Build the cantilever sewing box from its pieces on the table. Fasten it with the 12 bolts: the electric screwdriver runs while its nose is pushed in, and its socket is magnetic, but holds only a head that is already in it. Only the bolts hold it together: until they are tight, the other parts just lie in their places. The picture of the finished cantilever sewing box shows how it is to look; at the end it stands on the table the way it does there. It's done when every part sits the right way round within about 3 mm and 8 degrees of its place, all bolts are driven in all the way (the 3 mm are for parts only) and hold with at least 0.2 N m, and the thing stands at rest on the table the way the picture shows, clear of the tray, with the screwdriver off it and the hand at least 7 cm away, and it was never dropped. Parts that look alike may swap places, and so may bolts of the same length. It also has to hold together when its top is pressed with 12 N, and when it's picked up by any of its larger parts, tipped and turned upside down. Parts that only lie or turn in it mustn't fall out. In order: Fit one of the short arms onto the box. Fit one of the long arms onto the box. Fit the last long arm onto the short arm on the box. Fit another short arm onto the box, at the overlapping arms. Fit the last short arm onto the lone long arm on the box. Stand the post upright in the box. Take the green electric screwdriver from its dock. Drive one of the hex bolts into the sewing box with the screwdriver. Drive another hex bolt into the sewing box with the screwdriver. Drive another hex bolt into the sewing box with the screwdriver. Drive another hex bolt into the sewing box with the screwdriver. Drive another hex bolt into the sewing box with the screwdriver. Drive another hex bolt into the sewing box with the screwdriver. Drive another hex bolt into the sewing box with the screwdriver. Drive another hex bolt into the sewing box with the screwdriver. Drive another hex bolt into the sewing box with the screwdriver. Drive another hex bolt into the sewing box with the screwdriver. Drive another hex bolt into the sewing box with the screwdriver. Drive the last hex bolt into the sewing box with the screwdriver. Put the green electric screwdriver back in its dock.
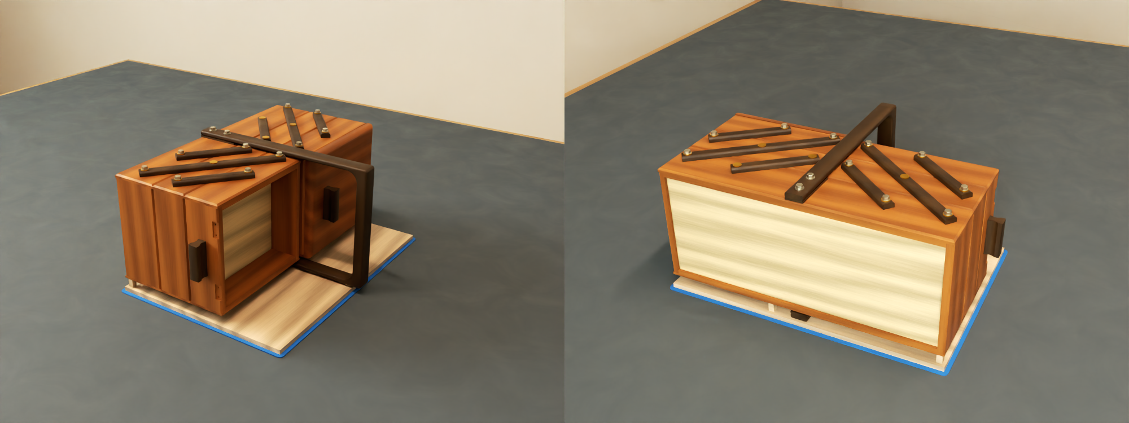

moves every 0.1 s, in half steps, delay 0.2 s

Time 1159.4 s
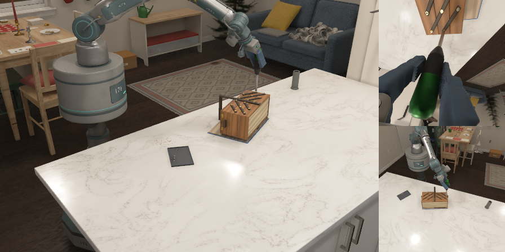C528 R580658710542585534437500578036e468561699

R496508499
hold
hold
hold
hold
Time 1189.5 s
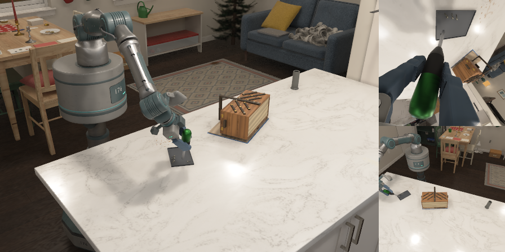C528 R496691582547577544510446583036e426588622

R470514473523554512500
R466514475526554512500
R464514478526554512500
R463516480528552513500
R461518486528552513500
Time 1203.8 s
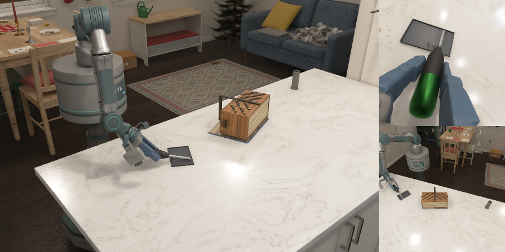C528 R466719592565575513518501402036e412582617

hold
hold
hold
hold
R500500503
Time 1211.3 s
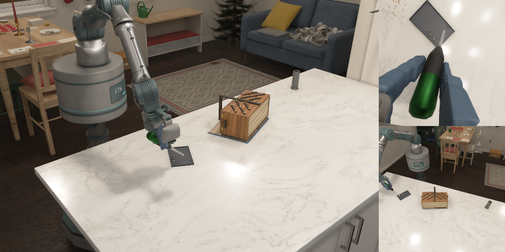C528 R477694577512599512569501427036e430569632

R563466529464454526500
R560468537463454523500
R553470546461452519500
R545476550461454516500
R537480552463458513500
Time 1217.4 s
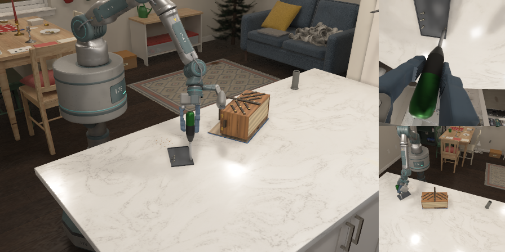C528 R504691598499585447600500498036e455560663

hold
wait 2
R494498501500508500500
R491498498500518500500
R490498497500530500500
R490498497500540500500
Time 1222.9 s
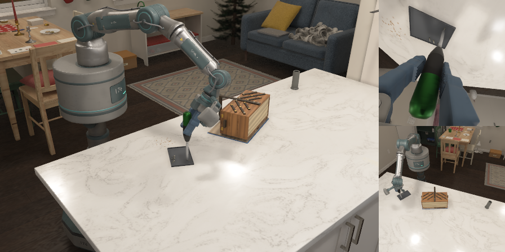C528 R494692595448584486526500404036e461588652

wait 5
R496488499501500498500
R489478495506502495500
R479478482517502487500
R465490470525504479500
R453506463534504470500
R446514458538504461500
R441520459539504454500
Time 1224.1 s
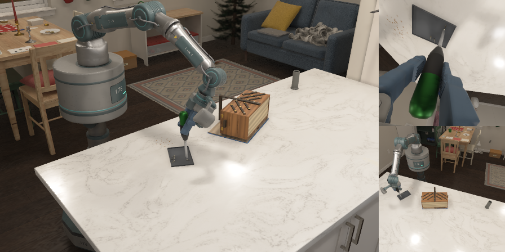C528 R490690591457590498525510404036e453583644

R437524464537506450500
R436532473532506446500
R437540481527508443500
R440546491521510444500
R442546497515512442500
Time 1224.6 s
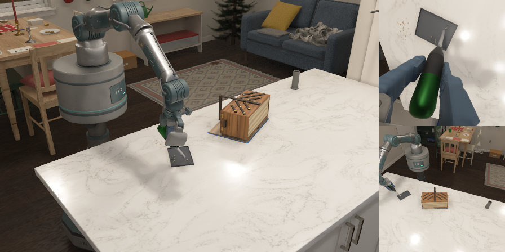C528 R475698582496596529530529409036e431581627

R446542505509514444500
R449538515501518448500
R455530521493520455500
R462522524487520463500
R468512526483518473500
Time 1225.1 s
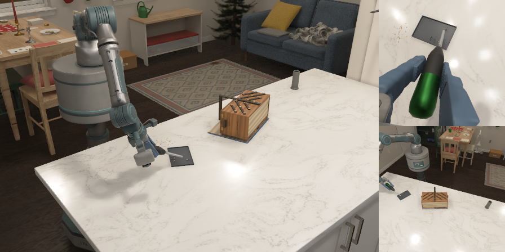C528 R462710582544583534531521407036e411582617

R473506527480518480500
R482510524483514490500
R497516518489506495500
R507516510
R505506504500500500500
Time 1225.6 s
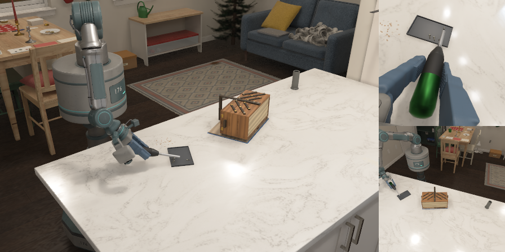C528 R455714587563577513519501402036e405578617

hold
hold
hold
hold
hold
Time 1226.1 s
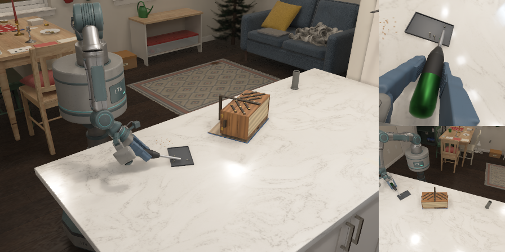C528 R456716588563577513519501402036e405579616

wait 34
R504498505
R512502507
R521506508
R523508509
R521504508
R518500506
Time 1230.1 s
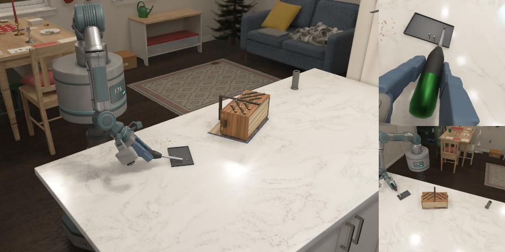C528 R460717589563577513519501402036e408580617

R516498505
R515496506
R512496507
hold
hold
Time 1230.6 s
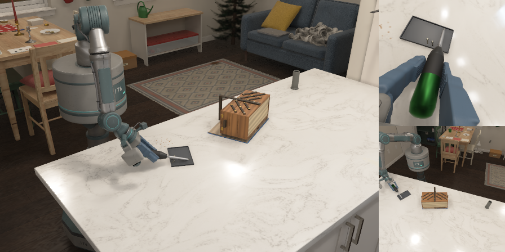C528 R464718590564576513519501402036e411581617

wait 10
R500498503
R502500504
hold
R503500502
R503500502499500502500
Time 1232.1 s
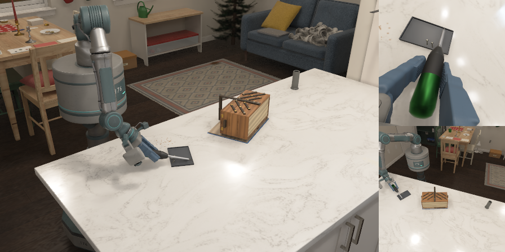C528 R465718590564576513519501402036e411582617

hold
hold
R504500505
hold
hold
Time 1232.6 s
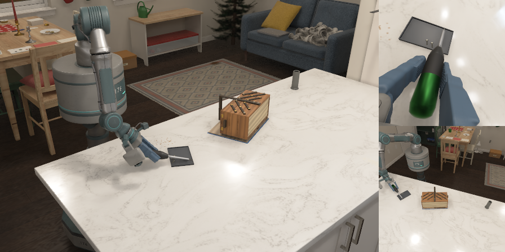C528 R465718590564576513520501402036e411582617

hold
R503498502
hold
hold
R503500502
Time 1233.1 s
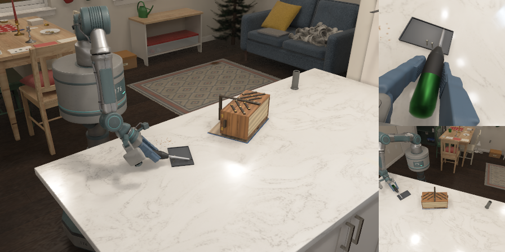C528 R466718590564576514520501402036e411582617

hold
hold
R504500505
hold
hold
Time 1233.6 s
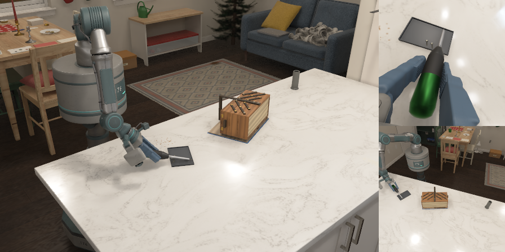C528 R466718590564576514520501402036e412582617

hold
hold
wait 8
R494492501
R484482498
R472474497
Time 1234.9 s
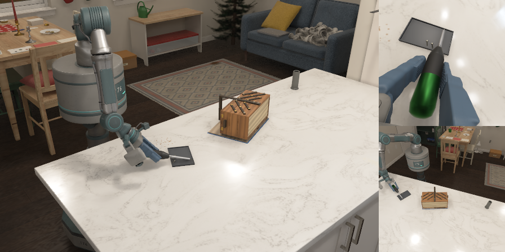C528 R466718590564575514520501402036e411582617

R461474496
R456480495
R459486495
R472490497
hold
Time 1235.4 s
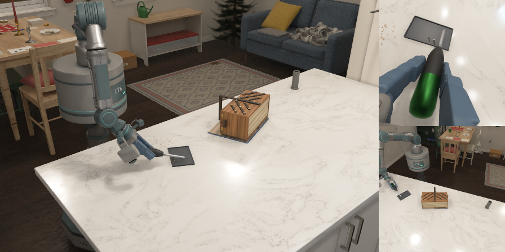C528 R458714589563576513519500402036e406577617

hold
hold
hold
hold
hold
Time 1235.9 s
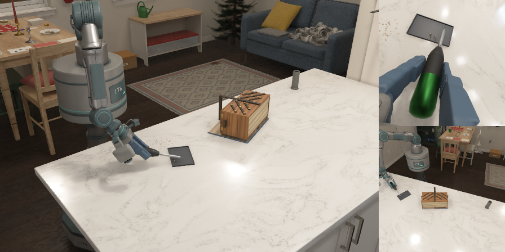C528 R456714588563577513519501402036e405577617

hold
hold
hold
hold
hold
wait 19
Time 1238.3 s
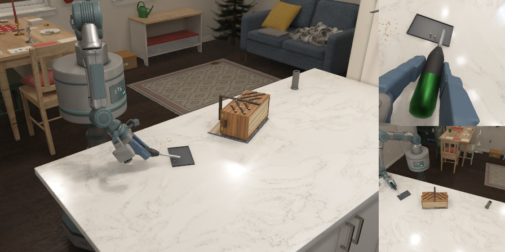C528 R456714588563577513519501402036e405577617

hold
hold
hold
hold
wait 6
R502476504498498499500
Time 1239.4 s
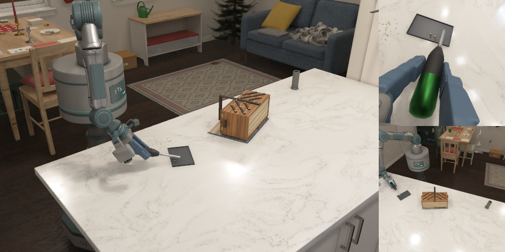C528 R456714588563577513519501402036e405577617

R508448506496496499500
R524428508488486499500
R539426511482474497500
R553432512476464495500
R559438511470458493500
R566442509466454492500
